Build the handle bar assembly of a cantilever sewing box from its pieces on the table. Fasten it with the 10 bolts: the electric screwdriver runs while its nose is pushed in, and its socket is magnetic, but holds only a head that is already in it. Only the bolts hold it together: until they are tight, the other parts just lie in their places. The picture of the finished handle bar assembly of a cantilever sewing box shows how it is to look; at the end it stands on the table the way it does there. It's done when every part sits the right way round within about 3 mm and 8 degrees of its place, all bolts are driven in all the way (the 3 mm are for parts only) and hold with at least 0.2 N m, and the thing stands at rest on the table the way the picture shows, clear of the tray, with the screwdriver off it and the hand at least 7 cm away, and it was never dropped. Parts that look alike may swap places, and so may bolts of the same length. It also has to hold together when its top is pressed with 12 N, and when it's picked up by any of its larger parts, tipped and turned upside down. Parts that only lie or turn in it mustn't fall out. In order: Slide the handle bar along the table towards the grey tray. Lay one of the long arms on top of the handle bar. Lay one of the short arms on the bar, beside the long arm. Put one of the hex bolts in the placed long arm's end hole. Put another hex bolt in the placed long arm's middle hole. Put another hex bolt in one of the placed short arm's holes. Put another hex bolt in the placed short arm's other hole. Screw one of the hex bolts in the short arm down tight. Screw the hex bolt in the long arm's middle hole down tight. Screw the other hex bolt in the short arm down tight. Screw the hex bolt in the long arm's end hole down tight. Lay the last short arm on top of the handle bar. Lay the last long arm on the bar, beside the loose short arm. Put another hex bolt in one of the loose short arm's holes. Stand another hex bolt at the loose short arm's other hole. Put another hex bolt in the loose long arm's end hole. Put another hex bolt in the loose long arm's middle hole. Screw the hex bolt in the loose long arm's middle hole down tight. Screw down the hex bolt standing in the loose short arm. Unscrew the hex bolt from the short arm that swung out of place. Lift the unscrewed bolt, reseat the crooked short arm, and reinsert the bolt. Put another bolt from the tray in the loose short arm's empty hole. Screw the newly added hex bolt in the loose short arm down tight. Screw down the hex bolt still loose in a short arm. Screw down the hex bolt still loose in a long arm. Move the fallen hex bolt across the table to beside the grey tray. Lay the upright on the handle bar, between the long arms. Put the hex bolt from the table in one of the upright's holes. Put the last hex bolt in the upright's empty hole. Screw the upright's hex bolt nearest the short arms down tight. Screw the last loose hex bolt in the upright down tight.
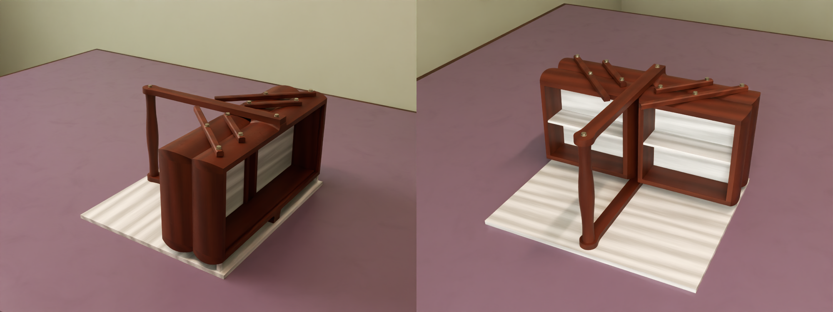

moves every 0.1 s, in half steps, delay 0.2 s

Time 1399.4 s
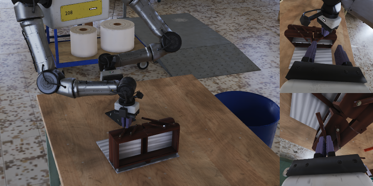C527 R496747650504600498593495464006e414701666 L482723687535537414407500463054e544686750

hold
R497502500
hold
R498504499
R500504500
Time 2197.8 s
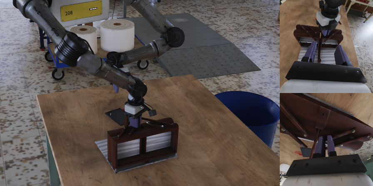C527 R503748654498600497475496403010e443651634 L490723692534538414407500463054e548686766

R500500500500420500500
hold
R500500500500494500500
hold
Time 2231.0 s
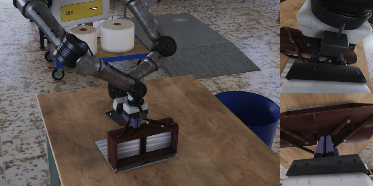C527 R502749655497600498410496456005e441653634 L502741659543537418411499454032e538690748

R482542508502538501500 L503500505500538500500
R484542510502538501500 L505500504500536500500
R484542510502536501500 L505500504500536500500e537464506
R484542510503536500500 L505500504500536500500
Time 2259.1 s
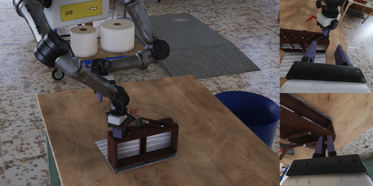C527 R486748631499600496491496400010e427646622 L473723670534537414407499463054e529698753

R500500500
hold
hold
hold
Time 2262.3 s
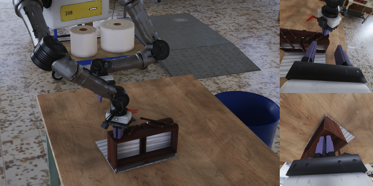C527 R486748635496600503415496552006e423651621 L473723670534537414407499463054e529698753

R502500501501618498500
R503500500500620500500e490514502
R503500500500620500500
R503500500500618500500e490514502
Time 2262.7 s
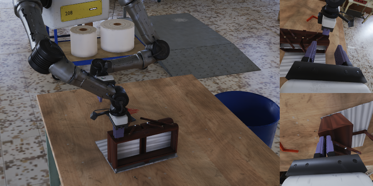C527 R488748635501600504498496600006e420654622 L473723670534537414407499463054e529699753

R503500500498620499500
R503500500498620499500e489516504
R502500501500620497500
R502500501501620498500e486518504
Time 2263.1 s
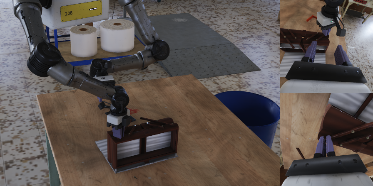C527 R489748633503600502577496564006e418657622 L473723670534537414407499463054e529699753

R502500501501618498500
R502500501500618500500
R502500501500618500500e488518508
R502500501500620497500
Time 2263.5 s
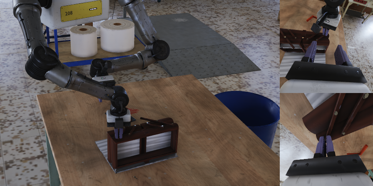C527 R488748632504600499600496491006e415662624 L473723670534537414407499463054e529699753

R502500501500620497500
R502500501500596500515e492516506
R503500500500510500504
R503500500500424500500
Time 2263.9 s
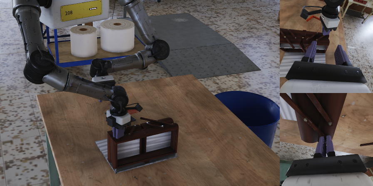C527 R487748631502600496560496420007e413666625 L473723670534537414407499463054e529698753

R499500502500386500500e511478491
R499500502500380500500
R500500500500380500500
R500500500502382501500e512478492
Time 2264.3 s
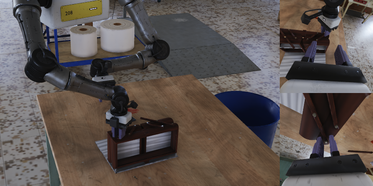C527 R489748632504600498598495479010e415662624 L473723670534537414407499463054e529698753

R500500500502382501500
R501498498500380500500e512478495
R500500500500380500500
R500500500500380500500e514480496
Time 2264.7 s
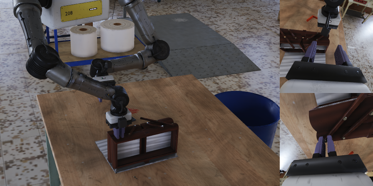C527 R489748633504600502578496563010e418658622 L473722670534537414407499463054e529698753

R499502502500382500500
R500498500500382500500
R500500500500380500500e513482498
R500500500500380500500
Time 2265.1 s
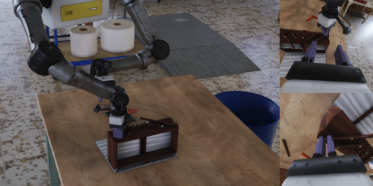C527 R488748635501600504500496600010e420655622 L473723670534537414407499463054e529698753

R501498498500380500500
R498500499499380502500e513486501
R498500499500382500500
R500500500500382500500e511486499
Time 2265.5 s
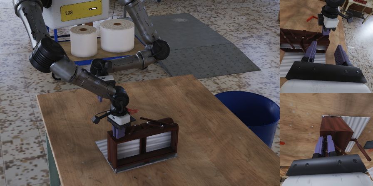C527 R486748635497600503421496562010e423651622 L473723670534537414407499463054e529698753

R500502500500382500500
R500500500500380500500
R500498500500380500500e511486499
R500498500500380500500
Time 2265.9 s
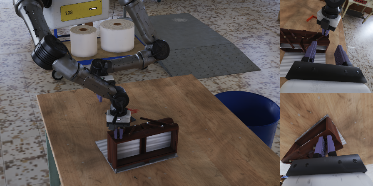C527 R485748633496600500406496467010e424649621 L473723670534537414407499463054e529698753

R502500501500380500500
R500502500500382500490e509490502
R500500500500382500500
R501498498500392500500
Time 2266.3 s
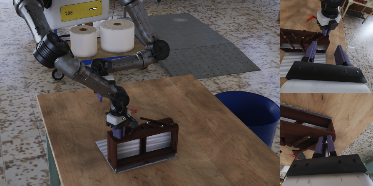C527 R485748632498600497457496410010e427647622 L473722670534537414407499463054e529698753

R499500502500434500500
hold
hold
hold
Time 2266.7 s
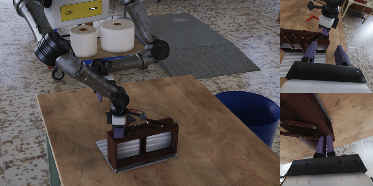C527 R486748631500600496507496400006e427646622 L473723670534537414407499463054e529698753

hold
hold
hold
hold
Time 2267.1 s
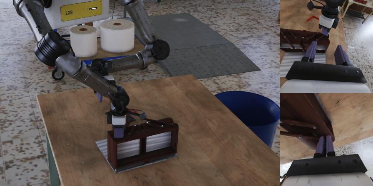C527 R486748631500600496506496400006e427646622 L473723670534537414407499463054e529698753

hold
hold
hold
R499500502500530500500e503498500
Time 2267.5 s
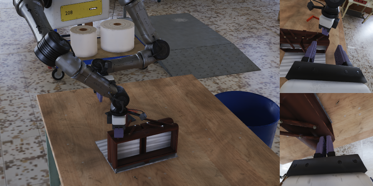C527 R486748631500600496506496400006e427646622 L473723670534537414407499463054e529698753

R499500502500578500500
R499500502502610501500e483522498
R499500502502618501500
R499500502500620500500
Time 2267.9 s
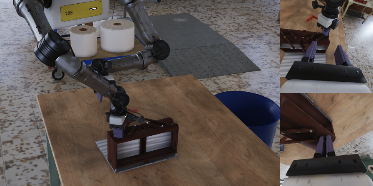C527 R486748632498600496459496409006e426648621 L473723670534537414407499463054e529698753

R500500503500620500500
R500500503501620498500
R500502503501620498500e489514501
R502502501501620498500
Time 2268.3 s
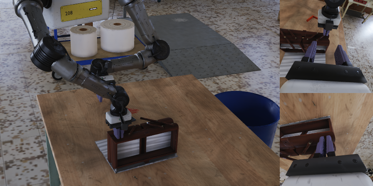C527 R485748633496600499403496476006e422652621 L473722670534537414407499463054e529699753

R502502501502620501500
R503500503501620498500e490516502
R503500503501618498500
R503500503501618498500
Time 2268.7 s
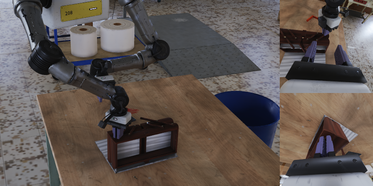C527 R486748635497600503428496569006e420655622 L473723670534537414407499463054e529698753

R503500503500620500500e489516504
R504500501498620499500
R504500501500620497500
R504500501500620497500e488520505
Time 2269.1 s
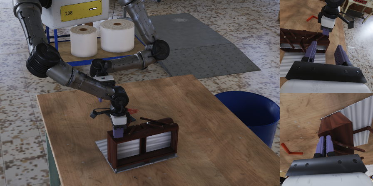C527 R487748635500600504498496600006e417659622 L473723670534537414407499463054e529699753

R503500500501620498500
R504500498501620498500
R504500498500618497500e489520509
R504500498498620499500
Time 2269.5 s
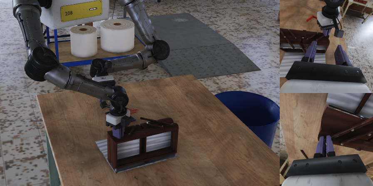C527 R489748633504600502584496555006e414664624 L473723670534537414407499463054e529699753

R504500498498620499500
R503500497498620499500e489522509
R503500497498620499500
R503500497500618500500
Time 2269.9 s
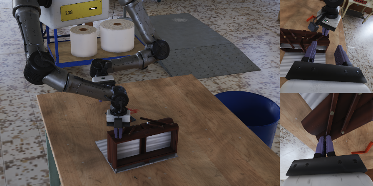C527 R488748632504600498595496469006e412668626 L473723670534537414407499463054e529698753

R503500497500618500514e489524512
R501500498498558499504
R501500498498462499500
R501500498500398500500e508476488
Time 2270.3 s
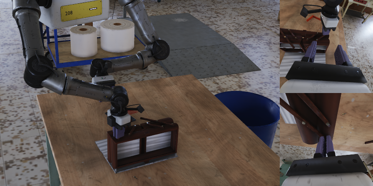C527 R487748631502600496560496420006e411672628 L473723670534537414407499463054e529699753

R500500500500382500500
R500500500500380500500
R500500500500380500500e511474488
R500500500500380500500
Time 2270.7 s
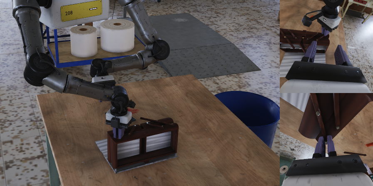C527 R489748632504600498599496489010e412668626 L473723670534537414407499463054e529698753

R500498500502382501500e512474489
R500500500502382501500
R501500498500380500500e512476492
R500500500500380500500
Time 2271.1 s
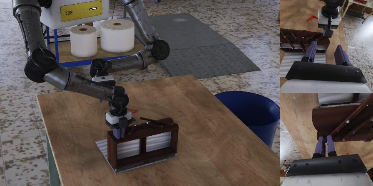C527 R489748633504600502571496571010e415663624 L473723670534537414407499463054e529699753

R500498500500382500500
R500500500500382500500e512478495
R500500500500380500500
R500498500500380500500
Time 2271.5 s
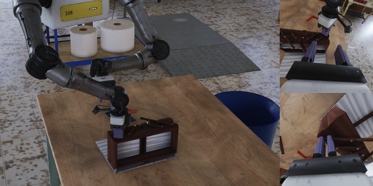C527 R488748635500600504478496597010e418658623 L473722670534537414407499463054e529698753

R497500500500380500500e511482496
R498500499500382500500
R501500498500382500500
R502500501500380500500e514486499
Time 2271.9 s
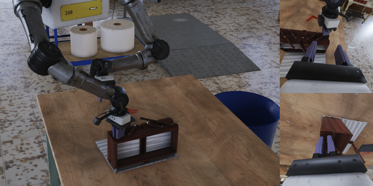C527 R486748634497600503410496543010e420654622 L473723670534537414407499463054e529698753

R502500501500380500500
R500500500500380500500
R498500499500380500500e513486498
R500500500500382500500
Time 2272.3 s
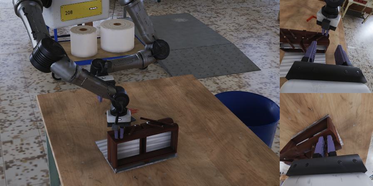C527 R485748633496600499410496456010e422652622 L473723670534537414407499463054e529698753

R500500500500382500490
R499500502500380500500e510486501
R500498500500380500500
R501498498500412500500
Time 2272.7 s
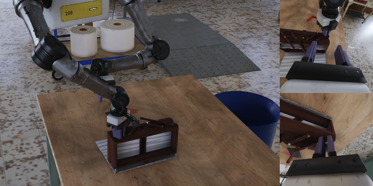C527 R485748632498600496478496403007e425649621 L473722670534537414407499463054e529698753

R502498501500460500500
hold
hold
hold
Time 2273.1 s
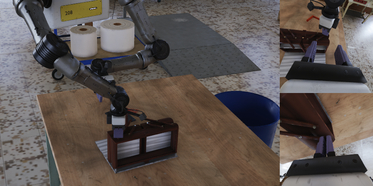C527 R486748631499600496507496400006e426648622 L473723670534537414407499463054e529698753

hold
hold
hold
R502498501501500498500
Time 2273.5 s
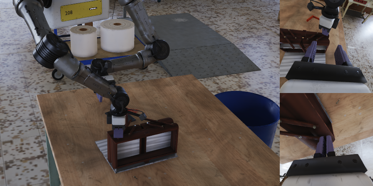C527 R486748631499600496507496400006e426648622 L473723670534537414407499463054e529698753

hold
hold
hold
R502498501500518500500
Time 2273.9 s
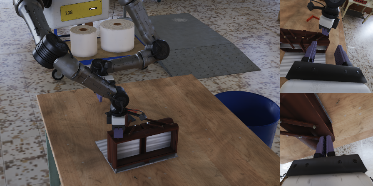C527 R486748631500600496507496400006e425648622 L473723670534537414407499463054e529698753

R503498500500564500500e498500499
R503498500500604500500
R502498501500618500500
R502498501498620499500e490508499
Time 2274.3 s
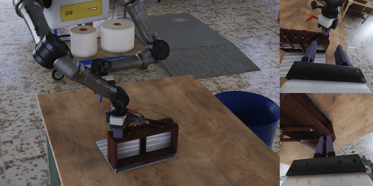C527 R485748632497600497465496406006e425649621 L473723670534537414407499463054e529699753

R503498500498620499500
R503498500501618498500
R503498500501620498500e490510499
R503498500500620500500
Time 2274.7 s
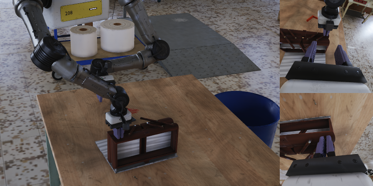C527 R485748633496600499405496469006e422652622 L473723670534537414407499463054e529698753

R501498498500620500500
R501498498500620500500e487514502
R500498500500620500500
R500498500500618500500
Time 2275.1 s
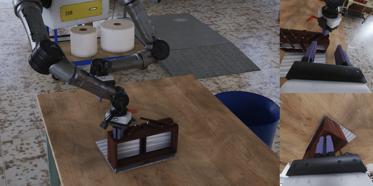C527 R486748635497600504424496564006e420655622 L473722670534537414407499463054e529698753

R500500500500618500500e489514501
R502498501500620500500
R502498501500620500500
R502498501500618500500e488518505
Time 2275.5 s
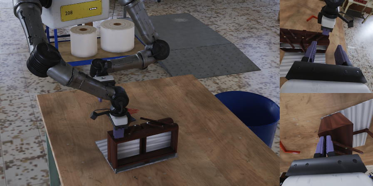C527 R488748635501600504503496600006e418658622 L473723670534537414407499463054e529699753

R502498501501620498500
R502498501501620498500e488518505
R502498501500618500500
R502498501500618500500
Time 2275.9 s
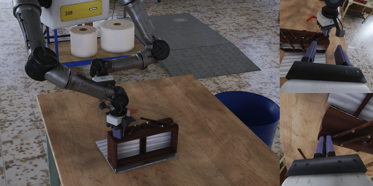C527 R489748633504600502573496569006e415663624 L473723670534537414407499463054e529698753

R503498500500620500500e488520508
R503498500501620498500
R503498500498618499500
R503498500498618499500e488520511
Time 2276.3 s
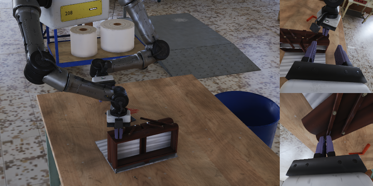C527 R488748631504600499597496475006e413668626 L473723670534537414407499463054e529699753

R503498500500620500500
R503498500501582498514
R502498501500490497504e498494496
R502498501498414499500
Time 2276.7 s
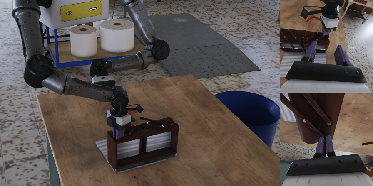C527 R487748631502600497560496420006e411672629 L473723670534537414407499463054e529698753

R502498501500384500500
R500500500500380500500e510474485
R498500499500380500500
R498498499500380500500
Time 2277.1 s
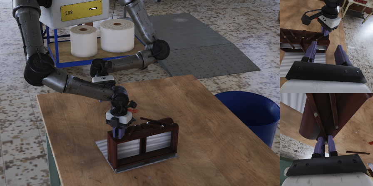C527 R489748632504600498598495482010e413668626 L473723670534537414407499463054e529698753

R500500500502380501500e514476491
R500500500502380501500
R500498500500382500500
R499500502500382500500e514476493
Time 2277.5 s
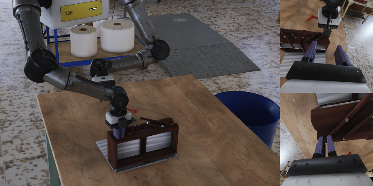C527 R489748633504600502575495566010e415663624 L473723670534537414407499463054e529699753

R500502500500380500500
R501500498500380500500
R500500500500382500500e512482495
R500500500500382500500
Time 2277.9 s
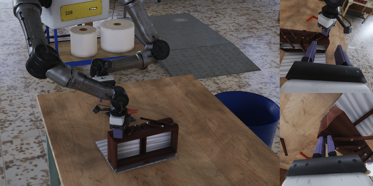C527 R488748635500600505484496599010e417659623 L473723670534537414407499463054e529698753

R500498500500380500500
R500500500500380500500e513480498
R500500500500380500500
R501500498500382500500
